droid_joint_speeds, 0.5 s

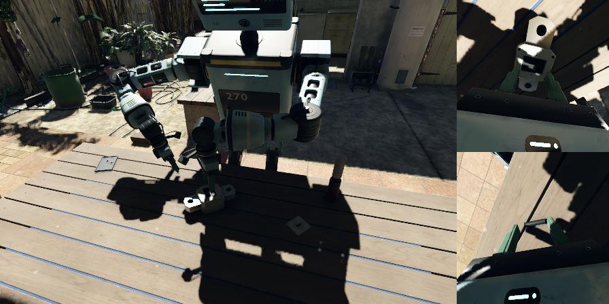R joints 90 72 -96 123 -93 67 -83, 317 -291 31, -21 24 -95, 75 66 0, 57. L joints 103 2 -89 80 -102 88 26, 479 -60 108, 1 -1 -100, -78 -62 0, 51. Torso joints 425. Base. Camera 1108 221 690, -79 -26 -55, -28 96 -4

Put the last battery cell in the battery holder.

[-0.08, -0.05, 0.03, -0.29, 0.42, -0.03, -0.39, 0.48, 0.00, 0.00, 0.00, 0.00, 0.00, 0.00, 0.00, 0.53, 0.000, 0.000, 0.000, 0.000]
